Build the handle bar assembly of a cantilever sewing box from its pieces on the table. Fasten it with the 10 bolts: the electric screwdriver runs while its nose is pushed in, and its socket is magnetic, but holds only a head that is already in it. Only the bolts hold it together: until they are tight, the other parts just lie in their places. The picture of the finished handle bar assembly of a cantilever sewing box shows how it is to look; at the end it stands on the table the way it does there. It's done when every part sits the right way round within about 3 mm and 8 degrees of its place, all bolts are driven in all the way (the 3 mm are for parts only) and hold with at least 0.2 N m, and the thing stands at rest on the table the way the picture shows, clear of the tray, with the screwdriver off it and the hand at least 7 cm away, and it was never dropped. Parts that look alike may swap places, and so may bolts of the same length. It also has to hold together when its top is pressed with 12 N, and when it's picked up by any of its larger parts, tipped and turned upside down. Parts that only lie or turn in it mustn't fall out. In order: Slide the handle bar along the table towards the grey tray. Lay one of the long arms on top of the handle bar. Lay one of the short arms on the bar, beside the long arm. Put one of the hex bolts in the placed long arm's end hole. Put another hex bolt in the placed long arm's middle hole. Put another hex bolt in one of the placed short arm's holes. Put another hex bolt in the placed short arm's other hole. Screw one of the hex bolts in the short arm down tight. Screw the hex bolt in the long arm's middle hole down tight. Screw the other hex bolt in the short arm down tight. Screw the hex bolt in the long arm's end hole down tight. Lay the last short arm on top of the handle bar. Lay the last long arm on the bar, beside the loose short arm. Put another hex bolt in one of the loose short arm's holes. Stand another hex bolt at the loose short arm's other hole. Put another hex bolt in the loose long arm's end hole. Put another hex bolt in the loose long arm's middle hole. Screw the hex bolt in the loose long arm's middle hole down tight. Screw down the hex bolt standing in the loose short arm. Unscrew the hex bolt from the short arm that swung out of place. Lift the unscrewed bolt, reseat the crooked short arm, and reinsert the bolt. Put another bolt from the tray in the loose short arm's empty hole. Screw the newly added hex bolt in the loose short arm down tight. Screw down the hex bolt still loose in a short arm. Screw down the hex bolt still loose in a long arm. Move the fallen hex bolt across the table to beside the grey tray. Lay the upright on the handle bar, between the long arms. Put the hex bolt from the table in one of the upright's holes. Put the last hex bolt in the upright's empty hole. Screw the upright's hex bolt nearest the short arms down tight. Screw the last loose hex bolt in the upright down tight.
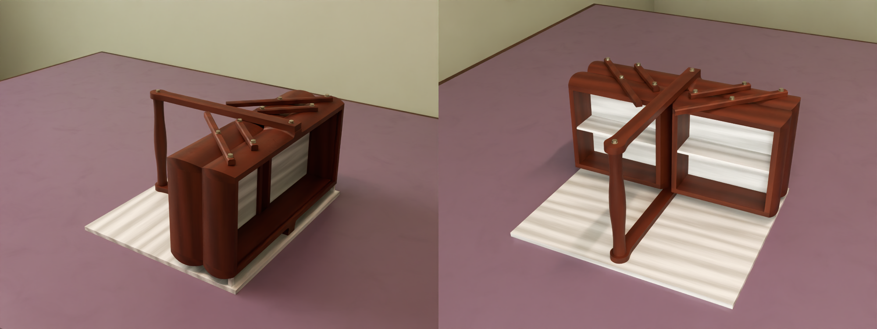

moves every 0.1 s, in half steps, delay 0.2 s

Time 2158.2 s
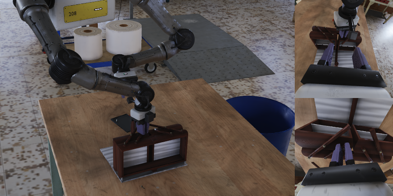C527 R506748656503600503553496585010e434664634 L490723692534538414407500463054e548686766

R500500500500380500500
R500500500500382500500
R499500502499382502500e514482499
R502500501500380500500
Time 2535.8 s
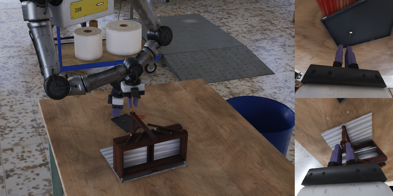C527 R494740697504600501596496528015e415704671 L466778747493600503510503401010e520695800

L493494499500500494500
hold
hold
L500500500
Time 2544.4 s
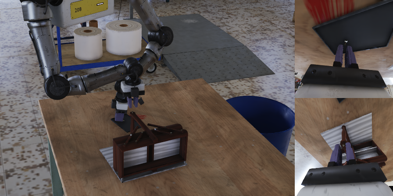C527 R494740697504600501596496528015e415704671 L473786745481598501515504401010e524694798

hold
L500502500
L500502500500500500497
hold
hold
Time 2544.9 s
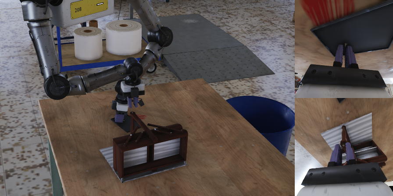C527 R494740697504600501596496528015e415704671 L472787745481598501515503401010e523694798

hold
L499502502500500500497
hold
hold
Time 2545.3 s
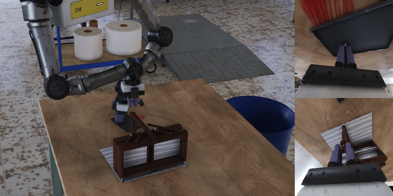C527 R494740697504600501596496528015e415704672 L473787745481598500515503401002e523694798

hold
hold
L499502502502500501506
hold
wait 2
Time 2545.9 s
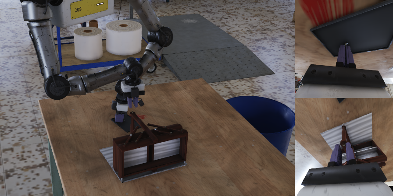C527 R494740697504600501596496528015e415704672 L473787745481598501515504401001e523694797

hold
hold
hold
hold
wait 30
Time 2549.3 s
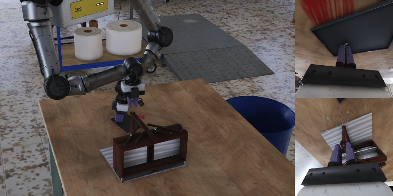C527 R494740697504600501596496528015e415704671 L473787745481598501515504401002e523694797

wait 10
R500500500500500500505
R498500499500496500500
R497500497498488499500
R494502498498472499500
R490504496497456497500
R487504494497444497500
R487504491497438497500e498484448
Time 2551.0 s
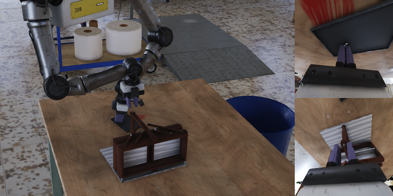C527 R493741696506600500588495547020e415703667 L473787745481598501515504401002e523694797

R487504491497438495500
R485506492497438495500
R486506495497436497500
R486506495496436499500
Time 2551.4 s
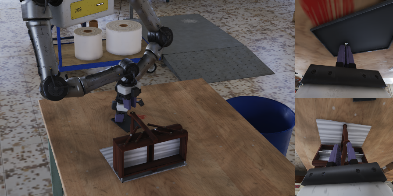C527 R490742696509600501557494582020e414699657 L473787745481598501515504401002e523694798

R485506492496438499500 L500490503500500500500
R484506494498438499500e503474457 L500472503
R485506492497438500500 L502460491495508493500
R488504492496438499500 L503462479488518484500
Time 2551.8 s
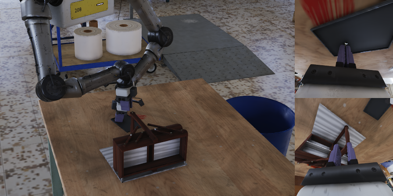C527 R486743695509600502519497598020e414695648 L472785745481598501515504401002e524693799

R485504492497438500500 L499470465480530474500
R481506494496438502500 L497476455477538466500
R483506493496438502500 L499478446472542462500
R484504494496436502500 L499478446472544462500
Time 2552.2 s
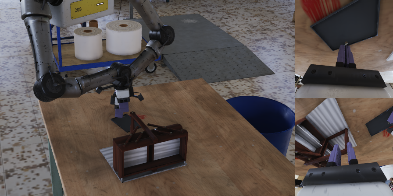C527 R483744694508600503472499596020e415690640 L472778740495600492498492400002e524693797

R484504494496436502500 L498478451472542462500
R483504493497438503500e516470469 L498476451471542461500
R484506494497438503500 L495476451471542461500
R485506492496438505500 L494476449471540461500
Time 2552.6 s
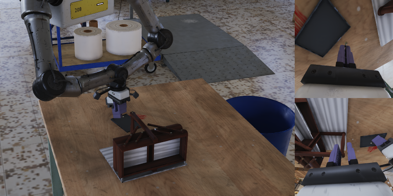C527 R477745693505600503426502568020e417684634 L472772728519592466457477413002e522695791

R483506493498440506500 L494476452471538461500e495504466
R481506494499440504500 L493476451468540461500
R484504494499440504500 L492476448468540461500
R487504494498444506500 L491476450468538461500
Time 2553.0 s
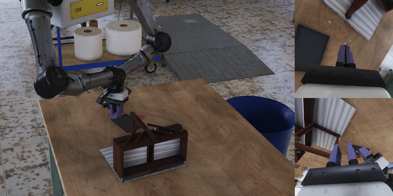C527 R473747691501600502404500527020e421678629 L471768718529574439427477436002e521697784

R488504495499452504500 L491474447466538460500
R490504496499460504500 L489470443465540458500e501498453
R491502495499472502500 L491472444469536465500
R495500496499482502500 L497480446477526475500
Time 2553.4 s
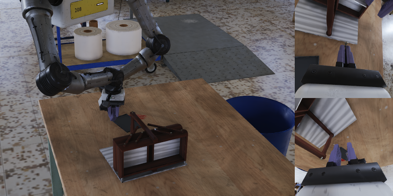C527 R470748689497600501400497494020e424674627 L469763708528550418408488462002e520697776

R497500497500490503500 L503488452486516485500
L504494456
L505498464498500499500
L503502476
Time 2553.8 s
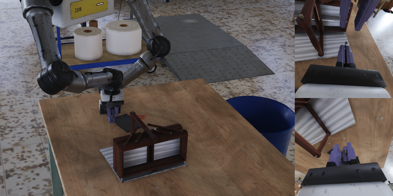C527 R469748688496600500402496481020e425673626 L469760697519533408402499479002e521696768

L501502487
hold
hold
hold
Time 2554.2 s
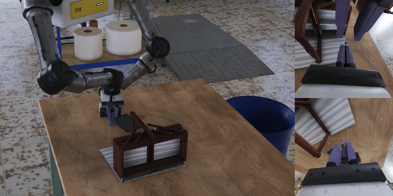C527 R469748688496600500402496482020e425673626 L469760692520533408402499479002e520696766

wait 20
R500504500
R500512500
R499518502
R499522502
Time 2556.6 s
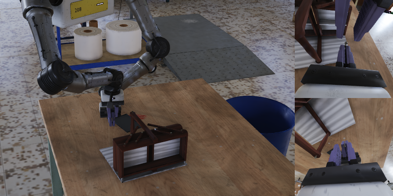C527 R469748688496600500402496482020e425673626 L469760692520533408402499479002e520696766

R500520500
R500514500
R500510500
hold
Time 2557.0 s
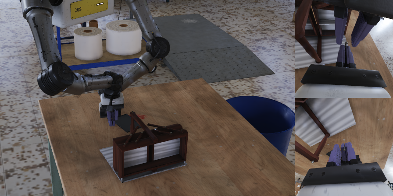C527 R469753688496600500402496482020e425675628 L469760692520533408402499479002e520696766

hold
R500498500500500500480
hold
R500500500
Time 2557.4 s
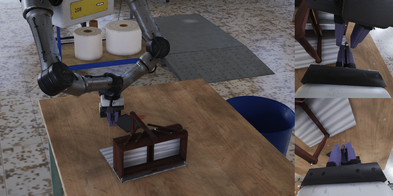C527 R469753688496600500402496482020e425675628 L469760692520533408402499479002e520696766

hold
hold
hold
hold
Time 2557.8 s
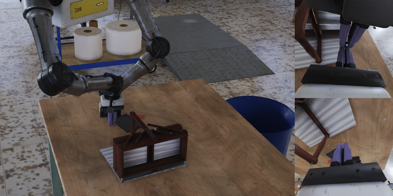C527 R469753688496600500402496482006e425675628 L469760692520533408402499479002e520696766

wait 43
L500500500500500500514
L500500500500500500512
hold
hold
hold
hold
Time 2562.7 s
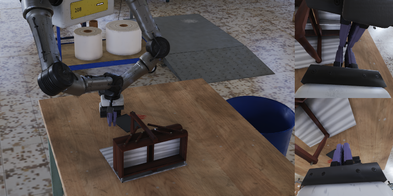C527 R469753688496600500402496482006e425675628 L469760692520533408402499479016e520696766

hold
hold
L500500503
L497500519
L494498540
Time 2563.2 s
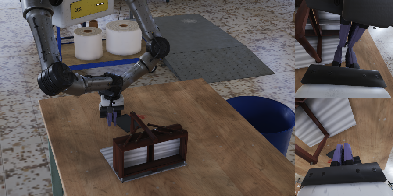C527 R469753688496600500402496482006e425675628 L469760692520533408402499479014e520696766

L491496564e511500533
L492488573
R504494495 L500464545
R512482489 L511440509
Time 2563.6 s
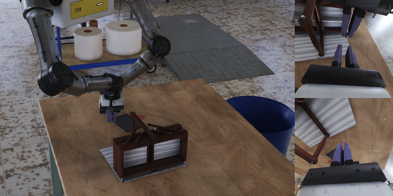C527 R469753688496600500402496482006e425675628 L468758704520533408402499479014e522696773

R529458473 L521426476e541472496
R546440460 L529422461500496500540
R551436451500496500500 L538426454500490500500
R551444451500492500500 L548432452502484501500e529476483
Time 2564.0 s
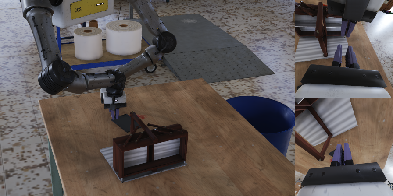C527 R474745683496600500402496482006e427670624 L472744702521533408403499478014e530691774

R556462448500486500500 L559442445503476500500
R563480444500480500500 L568448438503472500500
R567494439500476500500 L563454438502470501500e509488468
R571504435498472499500 L555460444503472503500
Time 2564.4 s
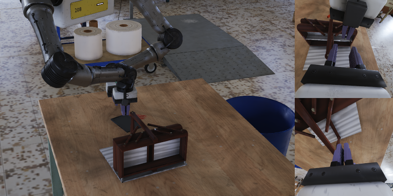C527 R487737672496600500404496472006e432661620 L484730690535535413407500462043e535686770

R571506432500470497500 L543466455503478503500
R567506436501470498500e534478506 L535474467503482500500
R563506438500472500500 L523486480501488498500
R557506441498474499500 L513492488500494500500
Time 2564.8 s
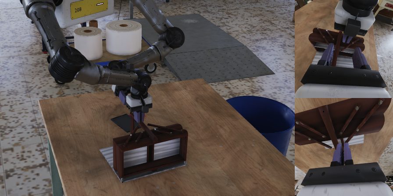C527 R502738657496600499413496452006e438656621 L494723680549537422416500447054e535685764

R545506452498478499500 L507496495
R535504464500484500500
R525504477500490500500
R518502486498494499500
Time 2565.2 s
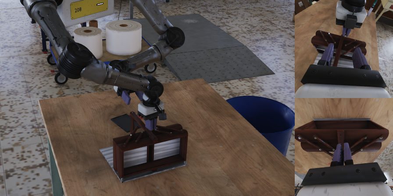C527 R512739646496600499422496438006e444654624 L495722678552538423417500444054e536684763

R508502494500496500500
R501500498500498500500
hold
hold
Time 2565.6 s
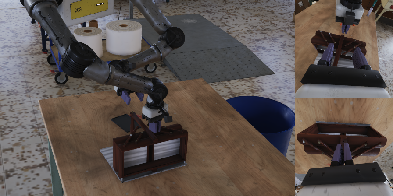C527 R514739644497600498424496435006e446655625 L495722678552537423417500444054e536684763

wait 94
R504506498
R507512495
R507516495
R505520494
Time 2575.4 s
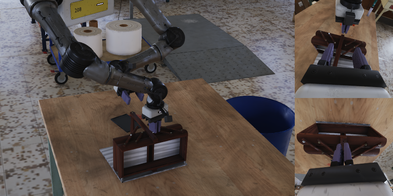C527 R515740644497600498424496435006e446655626 L495722678552537423417500444054e536684763

R502518494
R503512497
R501506498
hold
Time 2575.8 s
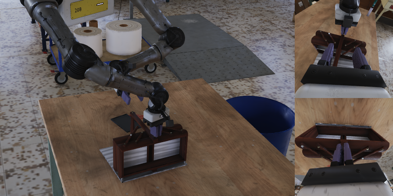C527 R516744643497600498424496435006e447657628 L495722678552538423417500444054e536684763

hold
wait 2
R502500501
hold
R502502501
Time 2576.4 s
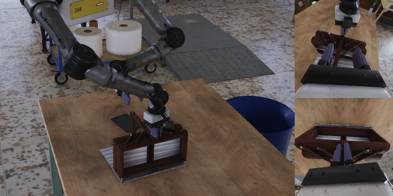C527 R516744643497600498424496435006e447658628 L495722678551537423417500444054e536684763

R502504501
R499506502
hold
R497506500
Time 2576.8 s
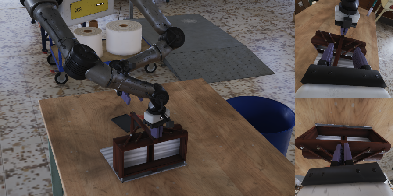C527 R516745643497600498424496435006e448658628 L495722678551537423417500444054e536684763

hold
hold
L500500500
hold
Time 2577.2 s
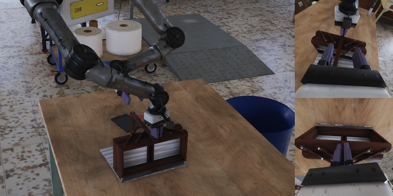C527 R516745643497600498424497435006e448658628 L495722678552537423417500444054e536684763

hold
hold
R497504497
hold
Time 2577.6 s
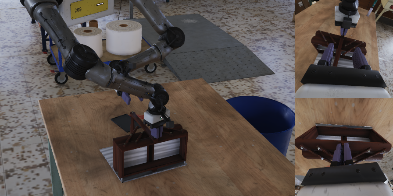C527 R516745643497600498424497435006e448658628 L496722678552537423417500444054e536684763

hold
R500502500
R503500500
hold
R500500500
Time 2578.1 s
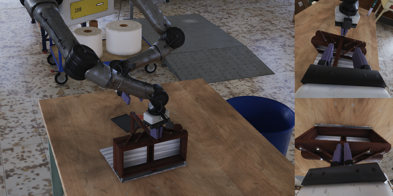C527 R516745643497600498424496435006e448658628 L495722678551537423417500444054e536684763

R499500502
hold
R499500502
hold
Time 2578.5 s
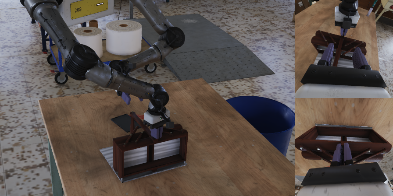C527 R516745643497600498424496435006e448658628 L495722678551537423417500444054e536684763

R498500499
hold
hold
R501500498
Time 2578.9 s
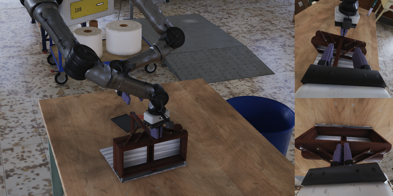C527 R516745643497600498424496435006e447658628 L495722678551537423417500444054e536684763

R503500500
hold
hold
R499502502
